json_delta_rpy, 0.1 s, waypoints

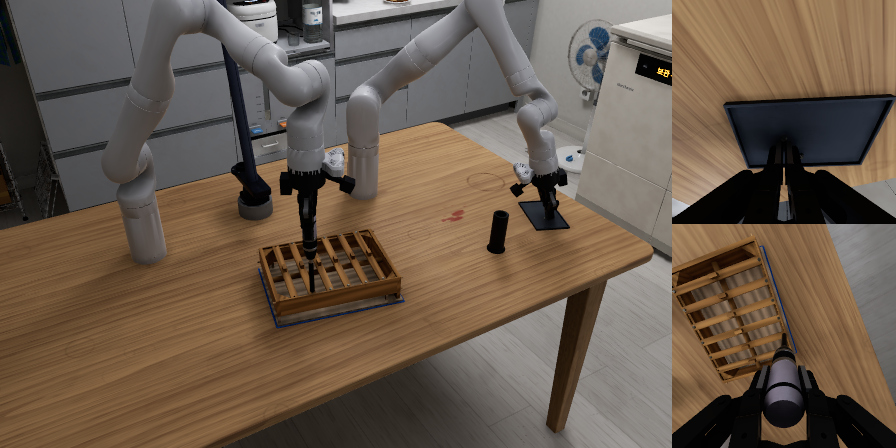R 492 -60 252, 0 0 -100, 87 -50 0, 31. L 455 708 30, 12 25 -96, -90 44 0, 2. Camera 1466 -515 955, -74 39 -55, 48 88 -1

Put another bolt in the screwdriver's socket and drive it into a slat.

{"right": {"position": {"x": -0.1, "y": -0.1, "z": 0.0}, "rotation": {"roll": -0.1, "pitch": 0.1, "yaw": 0.0}, "grip": 0.25}, "left": {"position": {"x": -0.6, "y": 0.1, "z": -1.0}, "rotation": {"roll": 0.0, "pitch": 0.1, "yaw": 0.0}, "grip": 0.00}}
